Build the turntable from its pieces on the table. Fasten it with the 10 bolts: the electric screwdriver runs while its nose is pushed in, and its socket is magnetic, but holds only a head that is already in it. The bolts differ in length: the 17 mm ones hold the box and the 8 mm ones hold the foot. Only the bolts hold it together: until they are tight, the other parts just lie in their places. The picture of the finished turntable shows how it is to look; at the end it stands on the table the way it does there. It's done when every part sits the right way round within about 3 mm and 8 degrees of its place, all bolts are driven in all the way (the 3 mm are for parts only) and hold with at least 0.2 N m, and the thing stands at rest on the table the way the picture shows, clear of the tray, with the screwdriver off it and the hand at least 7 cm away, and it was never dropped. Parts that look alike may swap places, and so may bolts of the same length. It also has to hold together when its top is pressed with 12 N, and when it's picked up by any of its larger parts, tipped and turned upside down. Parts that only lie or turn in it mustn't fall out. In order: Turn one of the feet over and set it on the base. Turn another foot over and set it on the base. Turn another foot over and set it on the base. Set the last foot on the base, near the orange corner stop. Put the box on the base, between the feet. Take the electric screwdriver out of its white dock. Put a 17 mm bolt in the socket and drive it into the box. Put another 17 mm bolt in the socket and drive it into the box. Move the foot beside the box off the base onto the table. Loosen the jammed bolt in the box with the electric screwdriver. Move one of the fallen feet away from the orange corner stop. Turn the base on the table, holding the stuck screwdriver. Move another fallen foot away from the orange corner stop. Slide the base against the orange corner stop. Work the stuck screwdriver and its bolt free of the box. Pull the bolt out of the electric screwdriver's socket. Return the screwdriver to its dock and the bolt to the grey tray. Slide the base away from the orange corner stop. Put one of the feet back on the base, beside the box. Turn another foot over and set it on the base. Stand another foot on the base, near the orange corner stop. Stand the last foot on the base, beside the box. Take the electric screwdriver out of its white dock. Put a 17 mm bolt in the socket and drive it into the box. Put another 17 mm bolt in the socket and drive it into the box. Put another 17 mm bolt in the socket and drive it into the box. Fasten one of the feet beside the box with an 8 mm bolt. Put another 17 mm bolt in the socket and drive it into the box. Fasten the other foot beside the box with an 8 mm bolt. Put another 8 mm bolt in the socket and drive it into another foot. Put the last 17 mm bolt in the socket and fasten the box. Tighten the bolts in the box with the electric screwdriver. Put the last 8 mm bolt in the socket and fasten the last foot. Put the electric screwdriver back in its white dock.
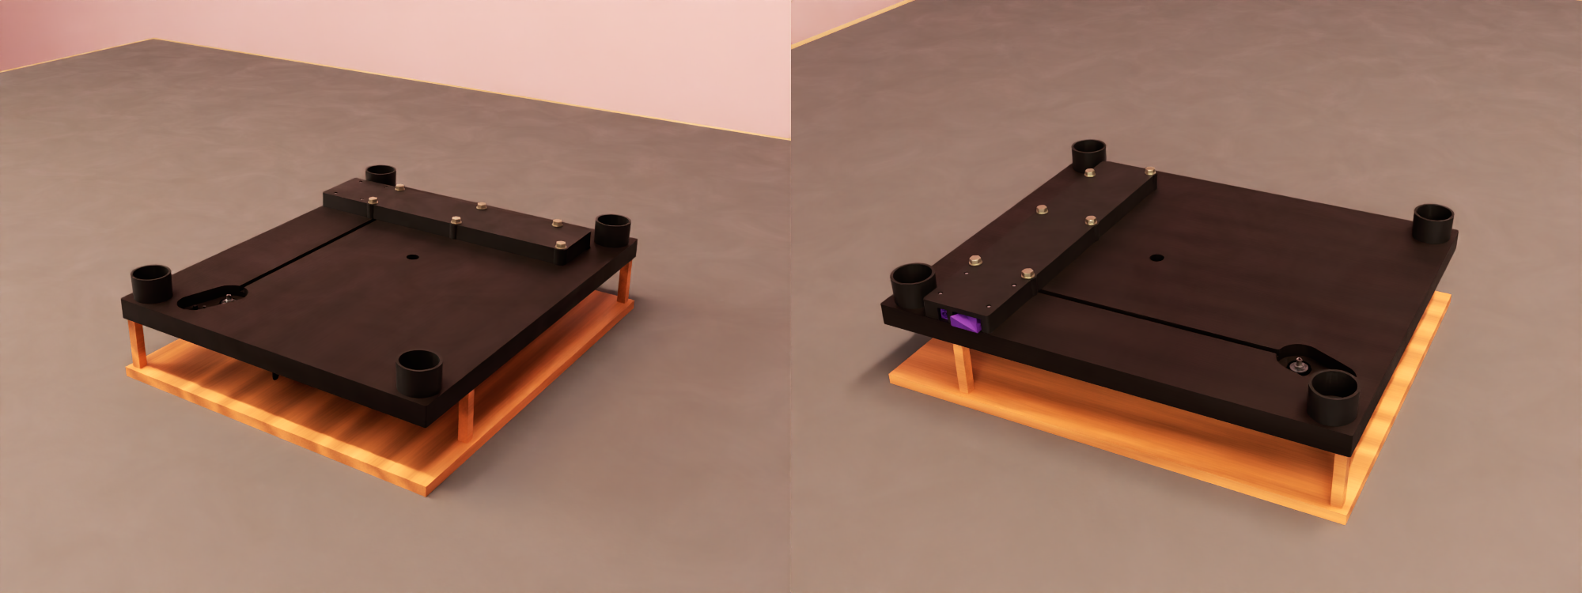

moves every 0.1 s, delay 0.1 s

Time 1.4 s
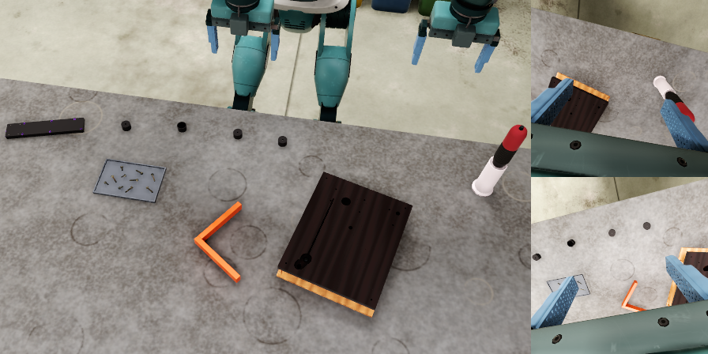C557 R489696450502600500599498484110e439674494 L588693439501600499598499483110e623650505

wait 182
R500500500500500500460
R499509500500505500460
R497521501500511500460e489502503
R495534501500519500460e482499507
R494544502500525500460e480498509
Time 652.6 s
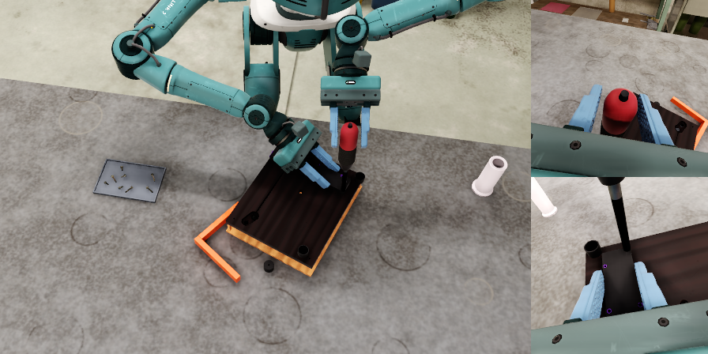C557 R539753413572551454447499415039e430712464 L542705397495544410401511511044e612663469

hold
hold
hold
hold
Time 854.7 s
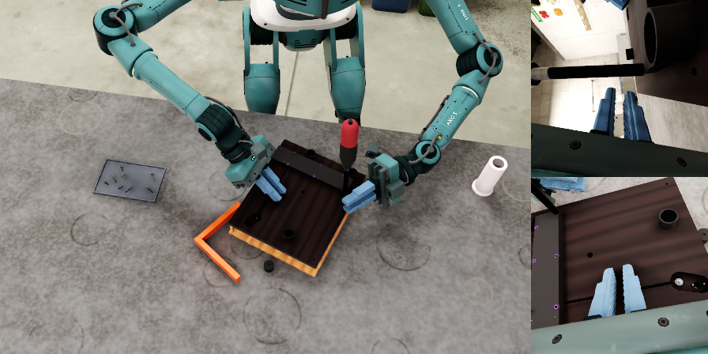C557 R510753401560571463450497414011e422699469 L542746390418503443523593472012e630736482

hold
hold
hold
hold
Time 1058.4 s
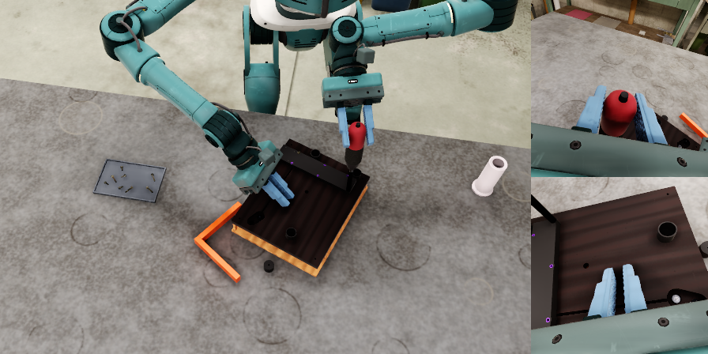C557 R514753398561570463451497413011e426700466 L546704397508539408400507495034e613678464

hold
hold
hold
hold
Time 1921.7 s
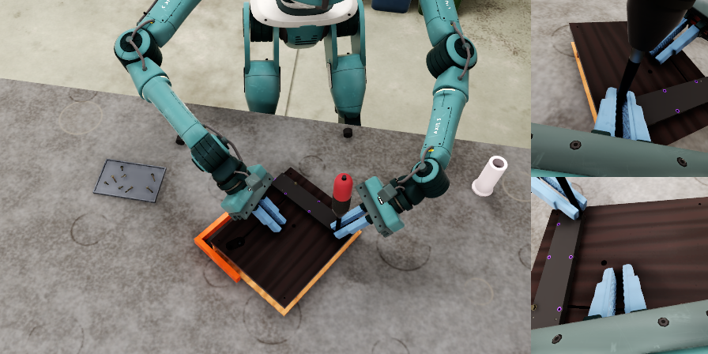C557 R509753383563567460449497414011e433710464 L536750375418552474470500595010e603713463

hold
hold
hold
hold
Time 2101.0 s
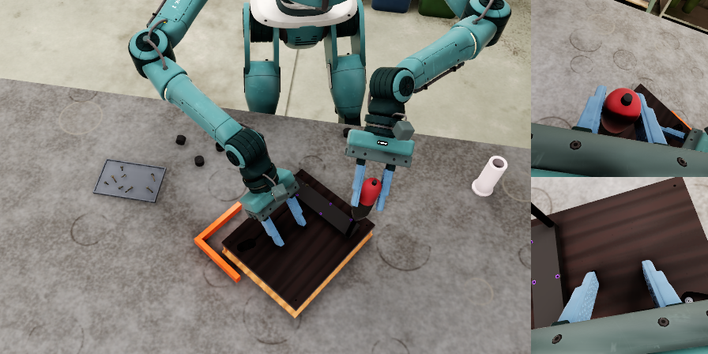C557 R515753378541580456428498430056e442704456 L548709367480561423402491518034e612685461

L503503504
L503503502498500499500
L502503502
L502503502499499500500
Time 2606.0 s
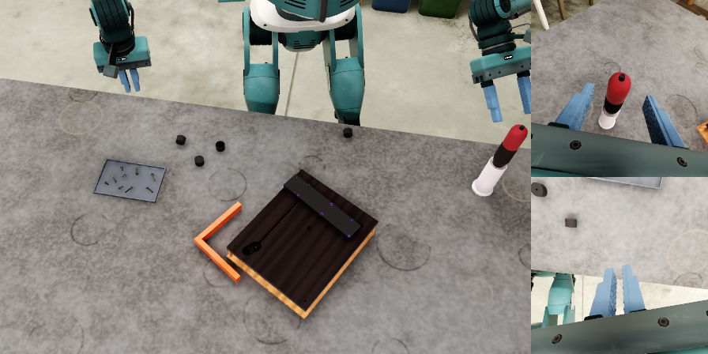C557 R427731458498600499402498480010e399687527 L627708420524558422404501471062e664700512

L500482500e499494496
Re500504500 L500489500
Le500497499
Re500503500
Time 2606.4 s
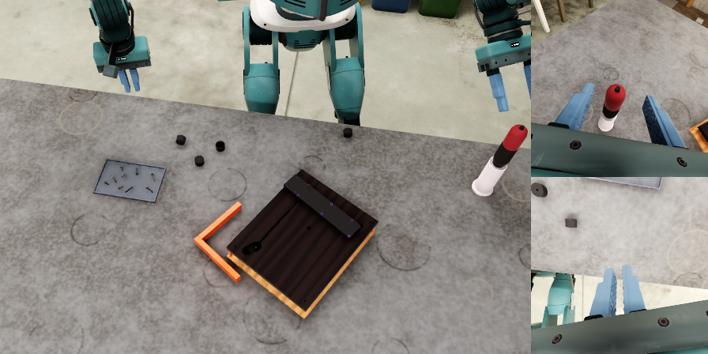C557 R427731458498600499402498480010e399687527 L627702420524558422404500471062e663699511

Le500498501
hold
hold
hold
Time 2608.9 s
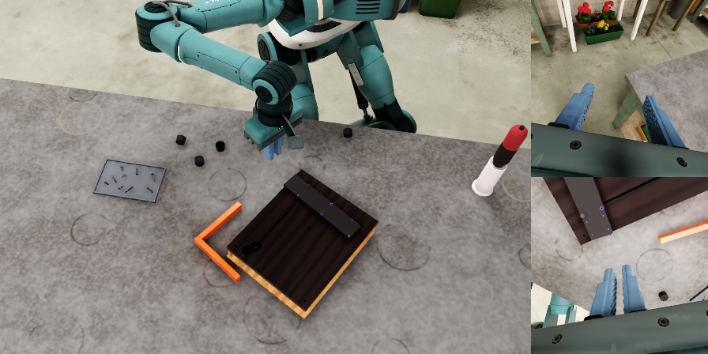C557 R510731413498600499425498433010e451688457 L702702481560558445432500427062e686698578

hold
hold
hold
hold
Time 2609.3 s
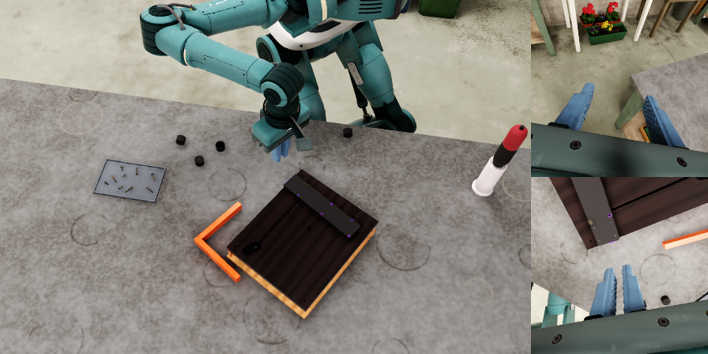C557 R510731413498600498426498433010e451687458 L702702481560558445432500426062e686698578

hold
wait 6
R499501496500497500540
R498502488500490500540
R496504478500482500540
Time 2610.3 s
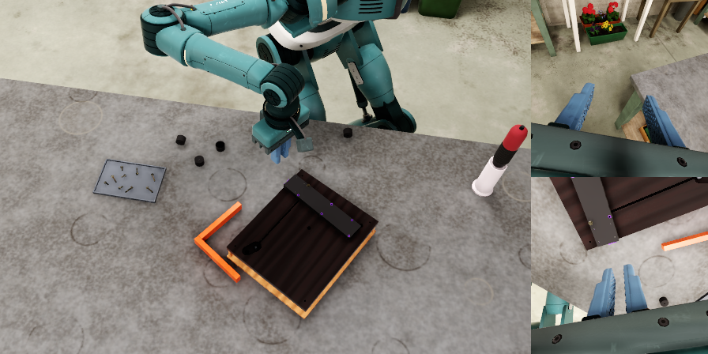C557 R509731410499600498430498428022e451688456 L702702481560558445432500426062e686698578

R494506467500475500540
R494508461500471500540
R494509461500469500540
R494509461499468500500
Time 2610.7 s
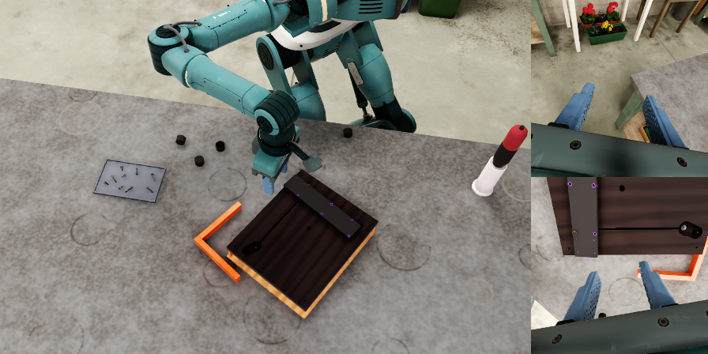C557 R506734395500600499465499406058e456696448 L702702481560558445432500426062e686698578

R493508461499468500500
R493508462499468500500
R493508461499468500500
R494508460499469501500
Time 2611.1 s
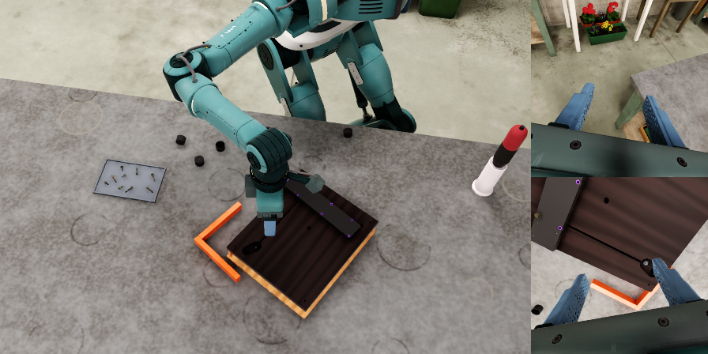C557 R502738378502600499513498401080e465705438 L702702481560558445432500426062e686698578

R494508460499469501500
R494507461499469500500
R493507459499468500500
R494508461499470501500
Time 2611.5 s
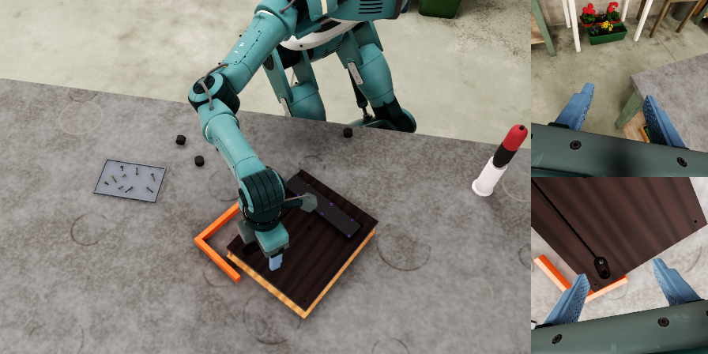C557 R499742360503600500557498418080e480709428 L702702481560558445432500426062e686698578

R495512468499476501500
R496515478498484501500
R498518489498492500500
R499516496
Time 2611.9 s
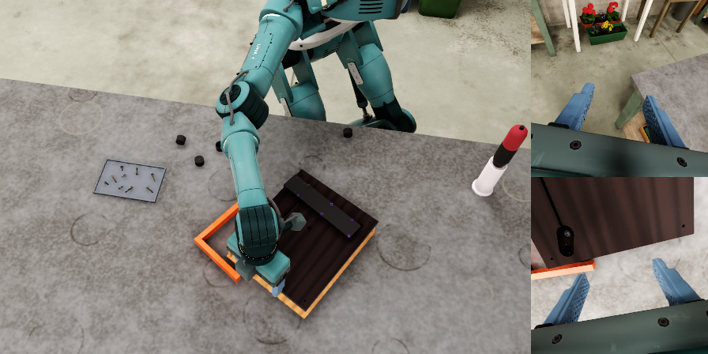C557 R498748350503600499577497436080e490707423 L702702481560558445432500426062e686698578

R499508499
hold
hold
R500500500
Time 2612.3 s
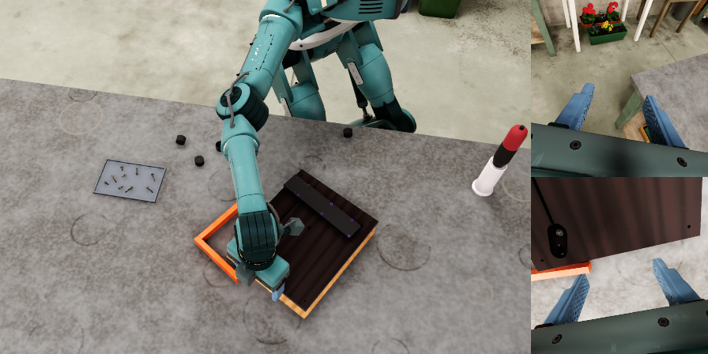C557 R497750350503600499577497436080e490708423 L702702481560558445432500426062e686698578

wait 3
R500501500
R499506500500499501500
R499512500
R500515501
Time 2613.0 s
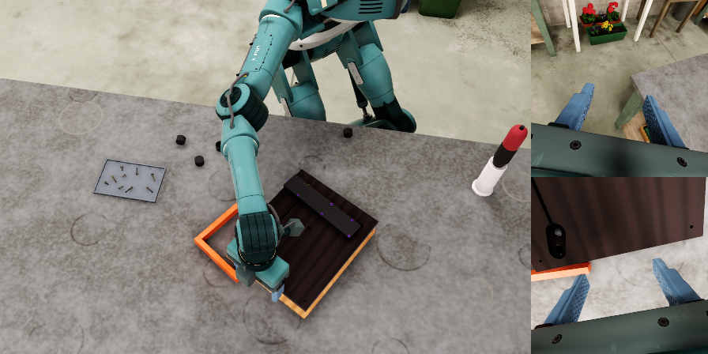C557 R497753350502600499577497437080e490709424 L702702481560558445432500426062e686698578

R501513503500500501500
R502508505
R505503506
R507500508
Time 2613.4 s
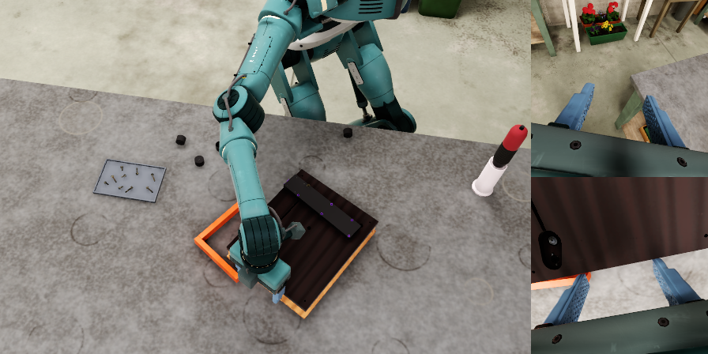C557 R498757351501600499577498437080e488711425 L702702481560558445432500426062e686698578

R508500511
R511500514
R512499515
R512499514
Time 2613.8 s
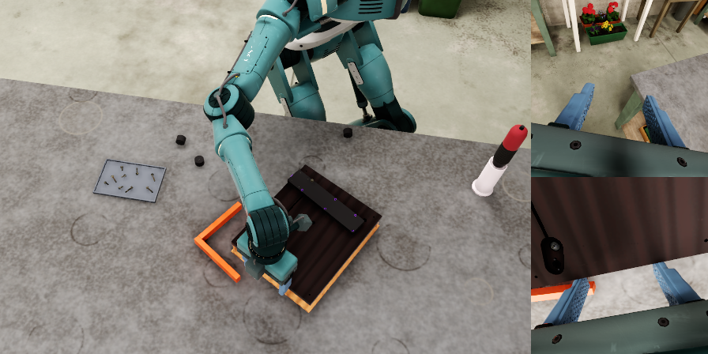C557 R502757356501600498577498436080e483713427 L702702481560558445432500426062e686698578

R512500514
R514500515
R514500516
R513500515
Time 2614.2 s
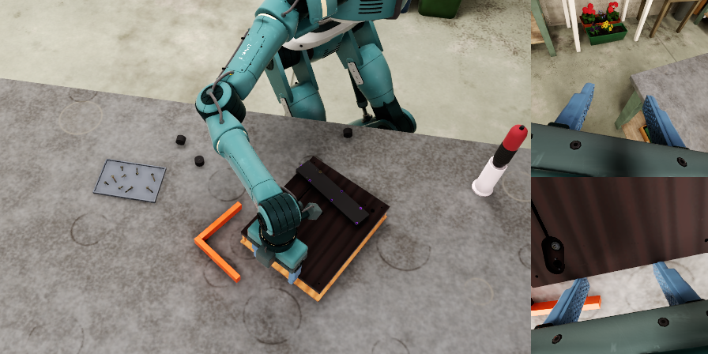C557 R507757363501600498577498436080e478714430 L702702481560558445432500426062e686698578

R511500514
R511500513
R512500513
R512500513
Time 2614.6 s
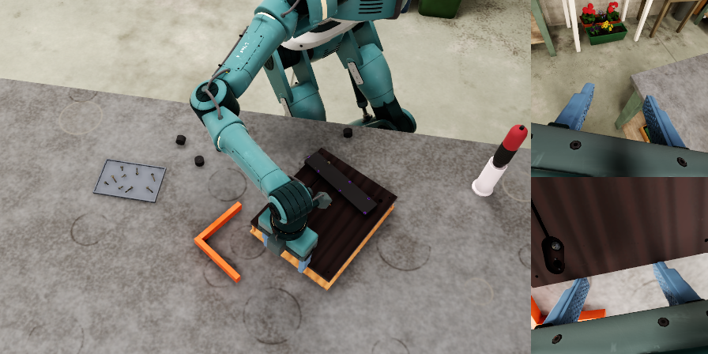C557 R512757369501600498577498436080e475714432 L702702481560558445432500426062e686698578

R510500512
R507500508
hold
hold
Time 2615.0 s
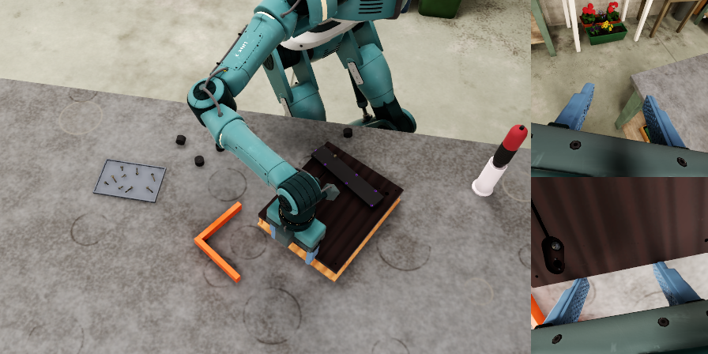C557 R515757372501600499577498436080e474714433 L702702481560558445432500426062e686698578

hold
hold
hold
hold
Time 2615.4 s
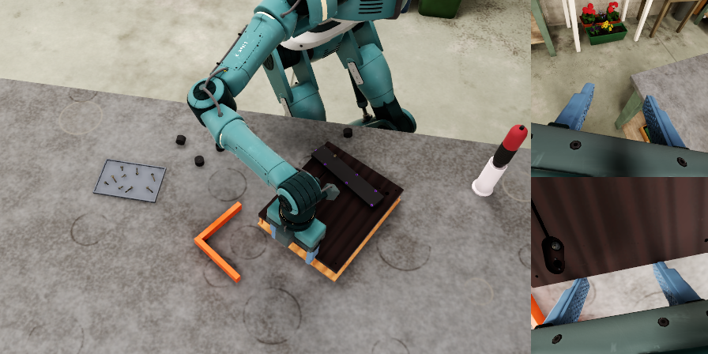C557 R515757372501600499577498436080e474714433 L702702481560558445432500426062e686698578

hold
hold
hold
hold
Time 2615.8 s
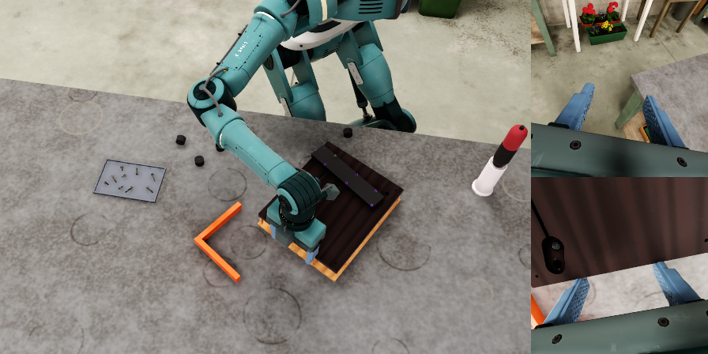C557 R515757372501600499577498436080e474714433 L702702481560558445432500426062e686698578

hold
hold
hold
hold
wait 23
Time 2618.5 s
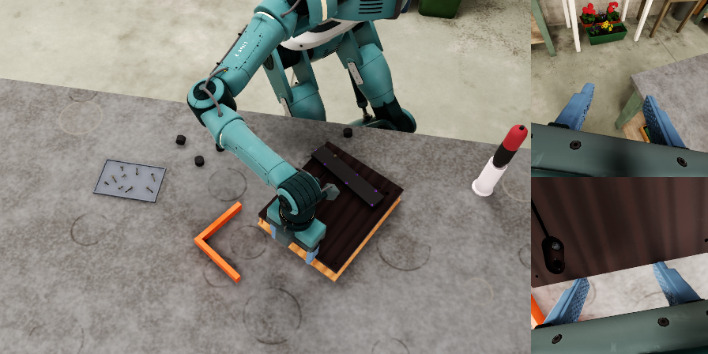C557 R515757372501600499577498436080e474714433 L702702481560558445432500426062e686698578

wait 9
R500499500
R498494498
R496487495
R497477496
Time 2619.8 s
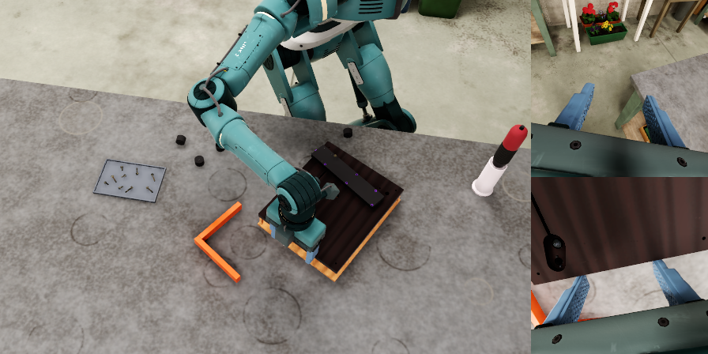C557 R514755371501600499577498437080e474714433 L702702481560558445432500426062e686698578

R503469501500497500488
R513472510500487500500
R521481518500477500500
R526489523500471500500
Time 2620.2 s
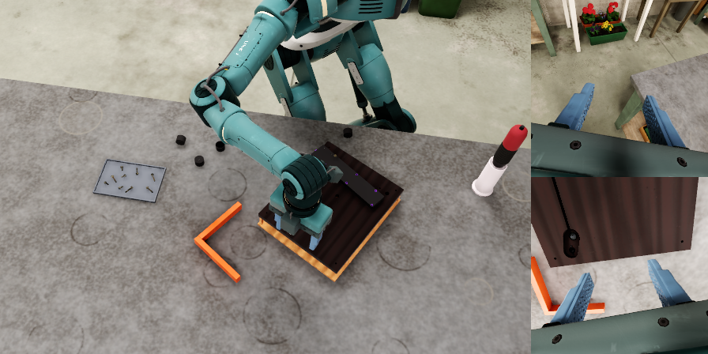C557 R519743375502600499588498452068e476711431 L702702481560558445432500426062e686698578

R528494525500470500500
R530496526501469500500e503496498
R530496526501468500500
R529496525500468500500e506495495
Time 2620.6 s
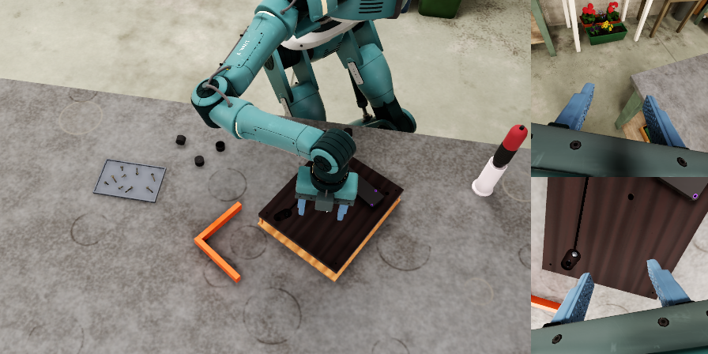C557 R532740385502600500600498498068e477710430 L702702481560558445432500426062e686698578

R530497526500469500500
R530496525501470499500e510497494
R530496526501469499500e512493493
R529497526500468500500e512491493
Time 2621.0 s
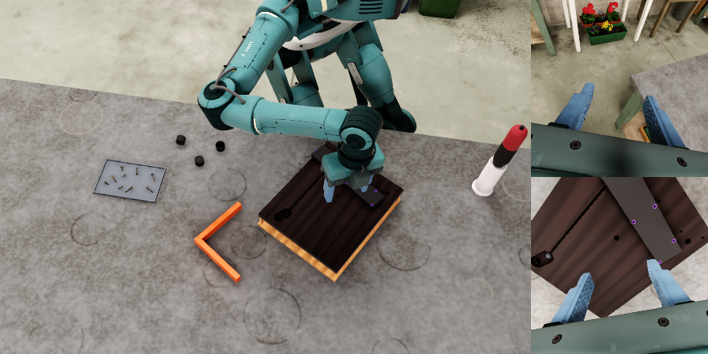C557 R545739396502600501590498544068e481708427 L702702481560558445432500426062e686698578

R529499525500469500500
R524506520501475500500
R518516516501481500500
R509520509500489500500
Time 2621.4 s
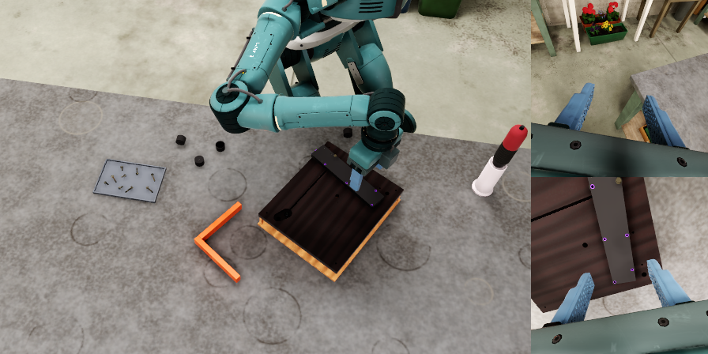C557 R555740404501600502568498573068e486708425 L702702481560558445432500426062e686698578

R502519502
R500512499
hold
R500500500
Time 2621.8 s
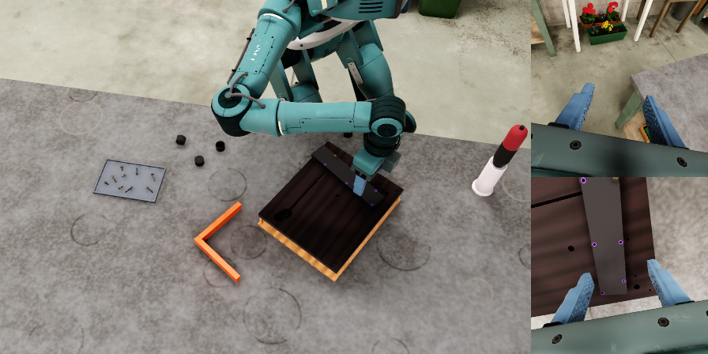C557 R557747405501600502563498577068e487710425 L702702481560558445432500426062e686698578

hold
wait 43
R500500500500499500515
hold
hold
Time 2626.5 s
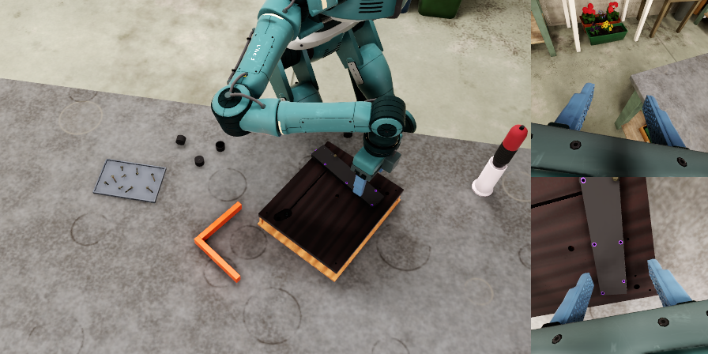C557 R557747405501600502563498578074e487710425 L702702481560558445432500426062e686698578

hold
R500503500
R501510500
R501515500
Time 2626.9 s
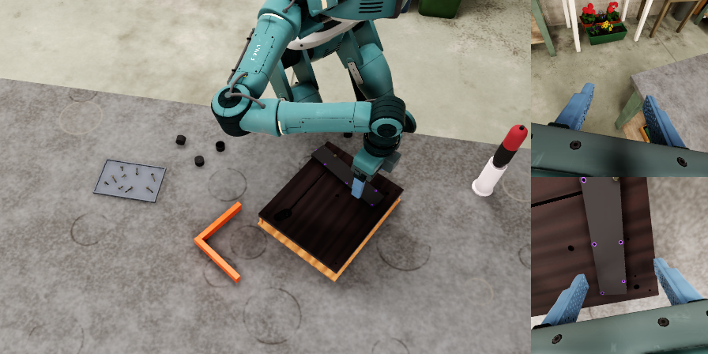C557 R557748405501600502563498578083e487711425 L702702481560558445432500426062e686698578

R501514501501501499500
R500509501
R499505500500500500500
hold
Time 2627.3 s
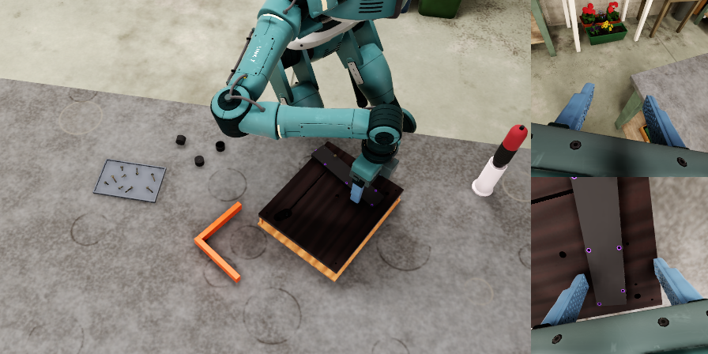C557 R557753406502600503563497577083e486712426 L702702481560558445432500426062e686698578

R500500500
R500499500500500500483
hold
hold
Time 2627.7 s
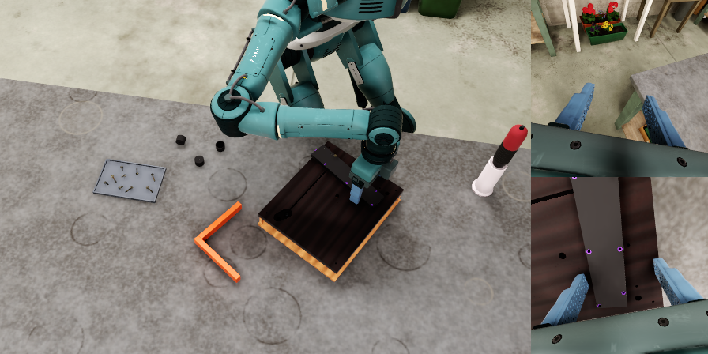C557 R557753406502600502563497577074e486712426 L702702481560558445432500426062e686698578

hold
R500500500500500500488
hold
hold
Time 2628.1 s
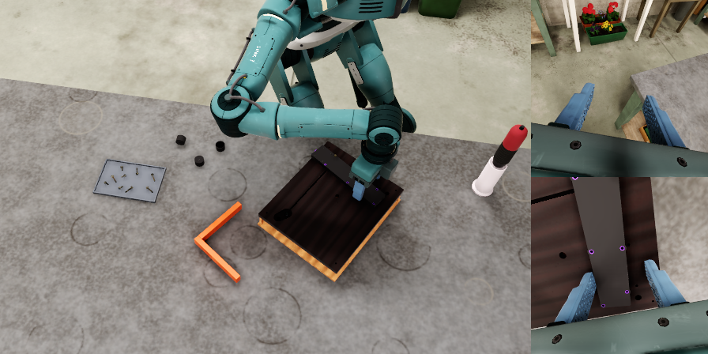C557 R557753406502600502563497577057e486712426 L702702481560558445432500426062e686698578

hold
R500500500500500500490
hold
R500500500500500500475
